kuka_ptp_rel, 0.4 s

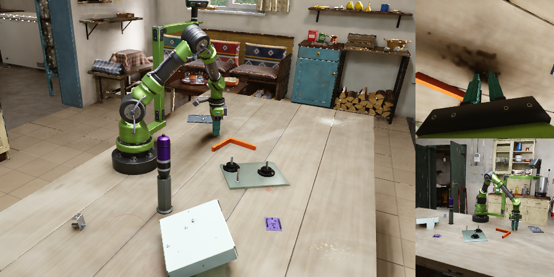R joints -33 39 43 110 -54 52 55, 163 372 785, 3 2 -100, -51 86 0, 20. Camera 668 -895 1361, -36 84 -41, 91 41 4

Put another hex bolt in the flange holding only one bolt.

PTP_REL {A1 2.57, A2 12.59, A3 2.62, A4 -17.83, A5 5.92, A6 27.75, A7 -25.47}
GRIP(26.1)
